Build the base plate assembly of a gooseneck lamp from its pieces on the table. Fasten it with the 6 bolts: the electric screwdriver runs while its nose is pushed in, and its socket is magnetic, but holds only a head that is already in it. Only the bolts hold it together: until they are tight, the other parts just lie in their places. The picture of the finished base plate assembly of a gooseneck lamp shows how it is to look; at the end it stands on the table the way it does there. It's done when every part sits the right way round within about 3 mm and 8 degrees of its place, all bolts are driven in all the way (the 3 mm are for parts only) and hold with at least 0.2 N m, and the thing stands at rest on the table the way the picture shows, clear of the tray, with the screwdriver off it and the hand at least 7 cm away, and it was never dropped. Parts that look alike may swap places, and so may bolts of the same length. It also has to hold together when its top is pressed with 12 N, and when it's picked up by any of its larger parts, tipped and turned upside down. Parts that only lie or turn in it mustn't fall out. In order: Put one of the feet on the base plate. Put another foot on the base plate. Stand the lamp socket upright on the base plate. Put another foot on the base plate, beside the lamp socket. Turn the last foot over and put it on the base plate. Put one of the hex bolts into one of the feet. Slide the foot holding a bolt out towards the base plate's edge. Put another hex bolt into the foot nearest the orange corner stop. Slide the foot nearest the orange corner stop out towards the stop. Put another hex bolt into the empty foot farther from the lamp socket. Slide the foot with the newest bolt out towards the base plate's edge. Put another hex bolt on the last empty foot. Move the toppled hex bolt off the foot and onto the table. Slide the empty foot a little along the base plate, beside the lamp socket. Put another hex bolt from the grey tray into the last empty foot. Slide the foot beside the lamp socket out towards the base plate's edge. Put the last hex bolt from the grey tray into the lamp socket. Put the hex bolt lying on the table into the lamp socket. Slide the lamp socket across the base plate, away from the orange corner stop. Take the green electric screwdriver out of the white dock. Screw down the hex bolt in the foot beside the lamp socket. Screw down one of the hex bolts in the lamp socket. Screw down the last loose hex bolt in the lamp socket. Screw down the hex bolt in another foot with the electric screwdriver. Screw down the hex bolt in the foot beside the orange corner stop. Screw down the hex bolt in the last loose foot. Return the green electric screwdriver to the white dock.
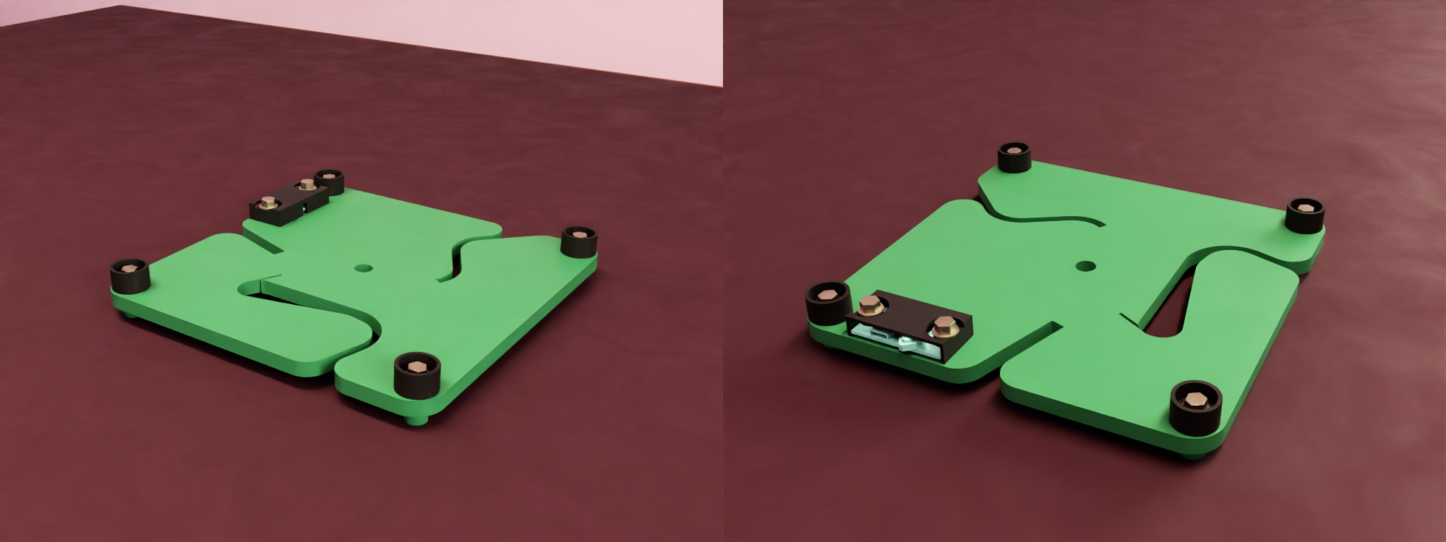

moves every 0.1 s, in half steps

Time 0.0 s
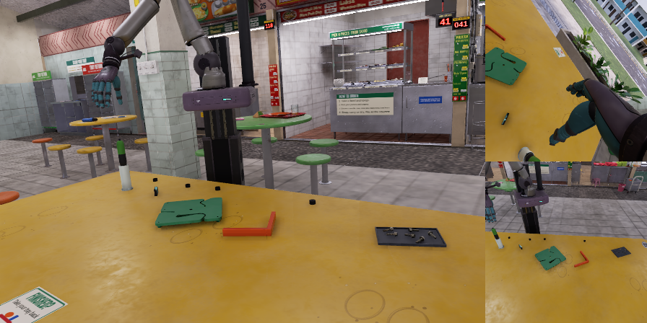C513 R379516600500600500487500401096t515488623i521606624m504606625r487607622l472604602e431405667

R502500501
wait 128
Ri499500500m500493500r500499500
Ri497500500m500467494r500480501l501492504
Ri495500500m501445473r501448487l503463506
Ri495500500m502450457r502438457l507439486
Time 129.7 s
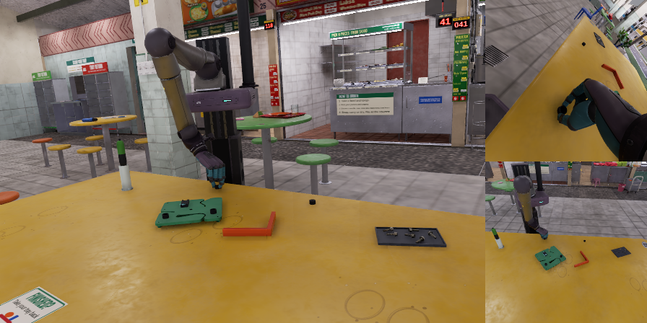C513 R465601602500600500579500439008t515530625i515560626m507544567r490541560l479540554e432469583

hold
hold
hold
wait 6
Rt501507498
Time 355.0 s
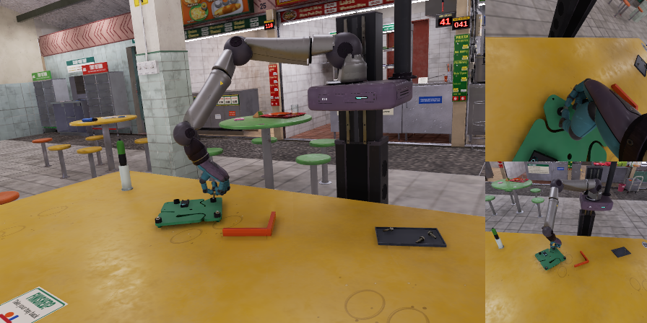C513 R466598556480597509598520504000t517535606i519556608m507544571r490540564l478539558e496481588

R500500500501500491500
R499500502501500491500
R502500501501500491500
R501498503501500491500
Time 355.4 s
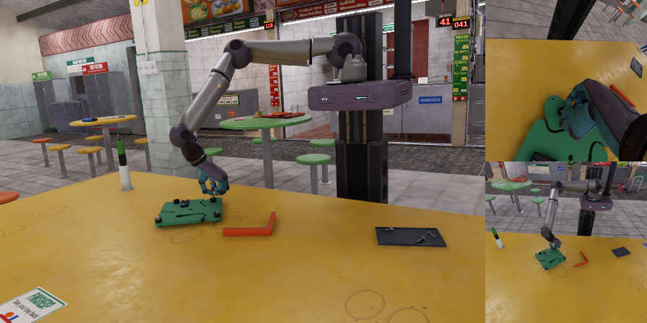C513 R466599556485598510599515504000t517535606i519555608m506544571r490540564l478539558e496483587

R500498500501500491500
R500498500501500491500
R501498498501500491500
R500498500501500491500
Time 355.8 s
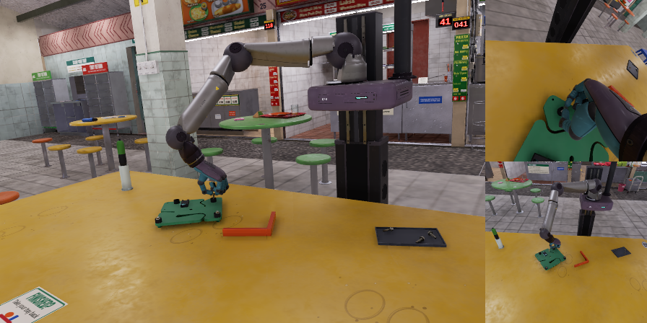C513 R466598556490599510599510504000t517535606i519555608m506544571r490540564l478539558e496486586

R500498500500500493500
R500500500500500493500
hold
hold
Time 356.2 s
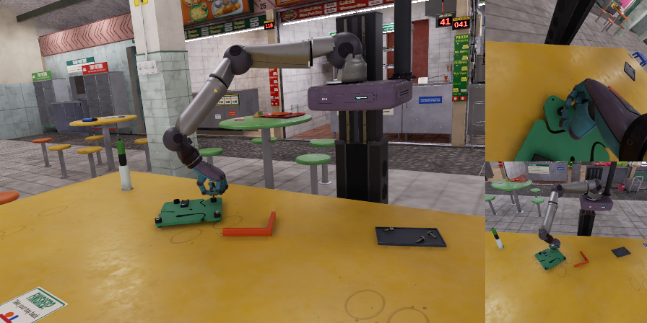C513 R466599556494599510600506504000t517535606i519555608m506544571r490540564l479539558e495488584

hold
hold
hold
hold
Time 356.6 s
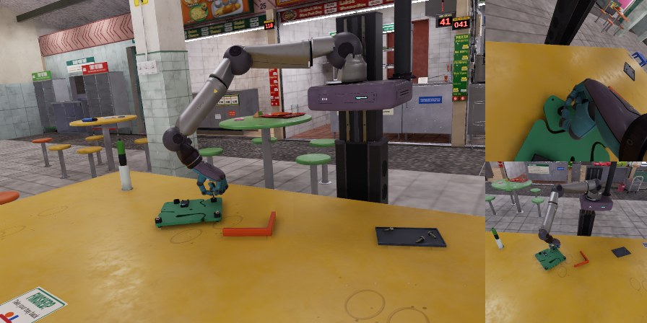C513 R466599556494599510600506504000t517535606i519555608m506544571r490540564l479539558e495489584

hold
hold
hold
hold
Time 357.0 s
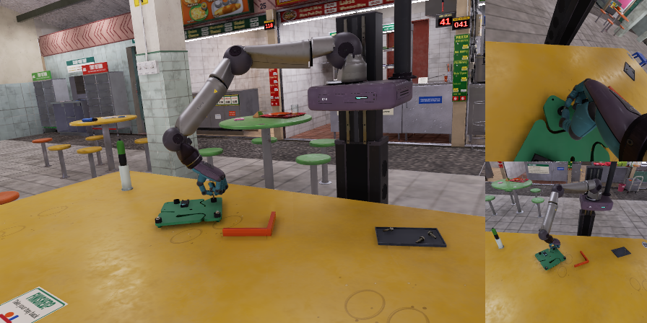C513 R466599556494599510600506504000t517535606i519555608m506544571r490540564l479539558e495489584

hold
hold
R502498501499500497500
R499500502500500493500
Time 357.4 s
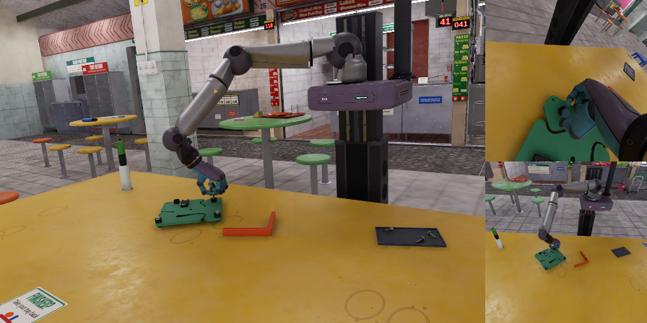C513 R466599556494599510600505504000t517535606i519555608m506544571r490540564l479539558e495489584

R497500501501500488500
R497502501500500486500
R498502499501500488500i500501500m500500501
R500500500500500493500t500496501i499506501r500500501
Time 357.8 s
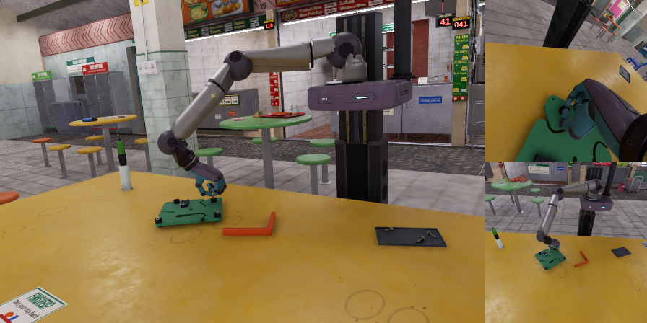C513 R465599556501599510600498504000t517535606i519555608m506544572r490540564l479539558e495493582

Rt500491501i499512500m500500502r500500502l500500501
Rt499490501i498513500m500500502l500500502
R503498499t500493500
hold
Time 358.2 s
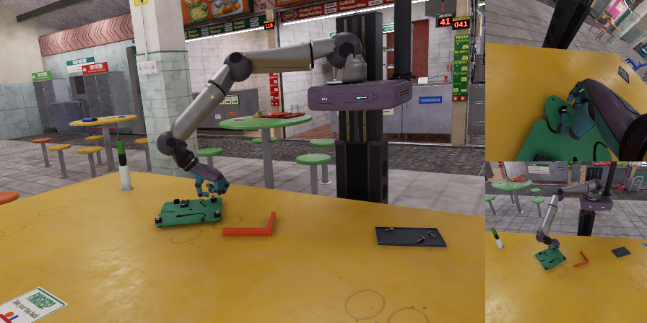C513 R465599556502599510600497504016t517525607i517569608m506544574r490540566l478539560e495494581

Ri500501500
hold
hold
hold
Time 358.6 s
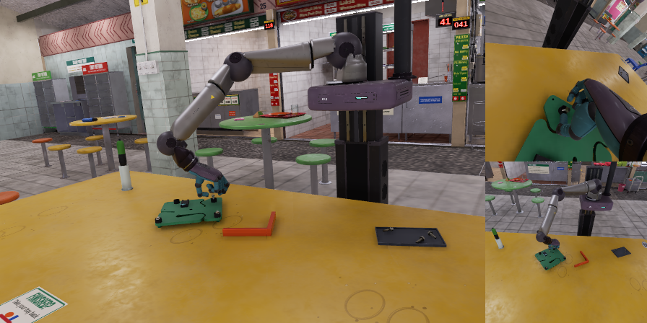C513 R465599556502599510600497504017t517525607i517569608m506544574r490540566l478539560e495494581

hold
hold
hold
hold
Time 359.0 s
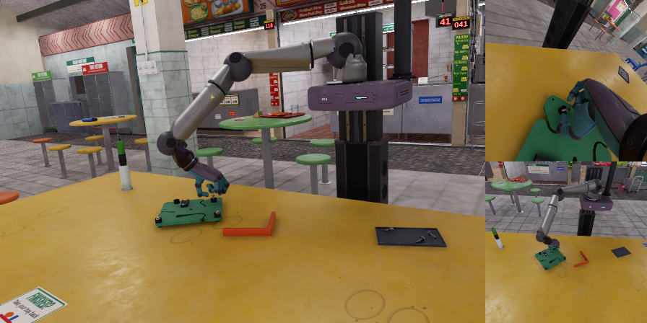C513 R465599556502599510600497504017t517525607i517569608m506544574r490540566l478539560e495494581

hold
hold
hold
hold
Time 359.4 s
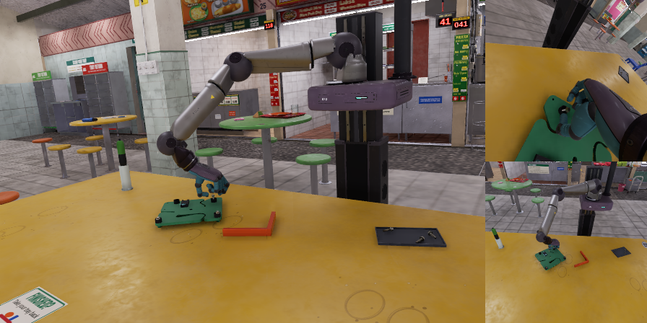C513 R465599556502599510600497504017t517525607i517569608m506544574r490540566l478539560e495494581

hold
hold
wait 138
R502500501497500501500
R503504499492500502500
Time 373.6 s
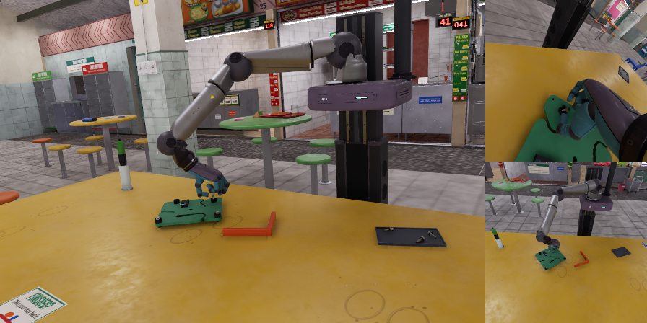C513 R465599556502599510600497504017t517525607i517569608m506544574r490540566l478539560e495494581

R503510499486500503500
R504514501483500503500
R506516502485500504500
R504520501
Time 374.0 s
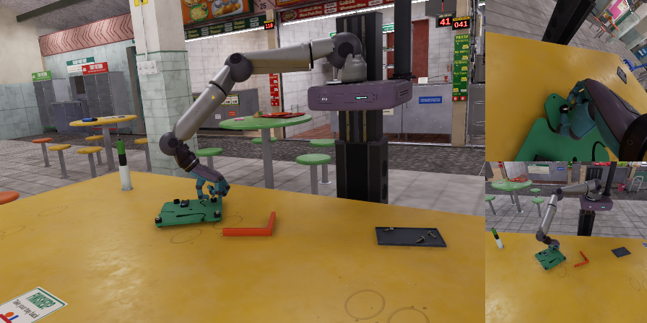C513 R466602556500600502600499504017t517525607i517569608m506544574r490540566l478539560e496495585

R504516501493500503500
hold
hold
hold
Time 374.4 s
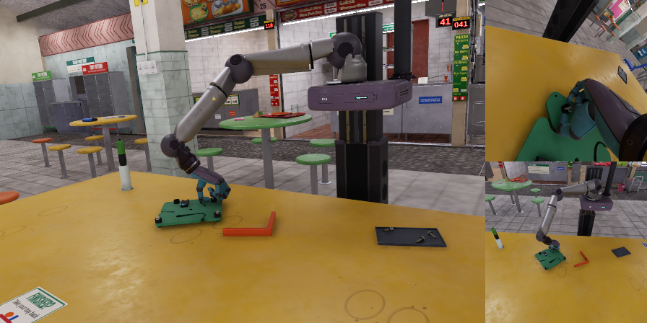C513 R466603555500600500600500504017t517525607i517569608m506544574r490540566l478539560e496496586

Rt500505500i501495500
R502500501
Ri500495500
Ri500495500
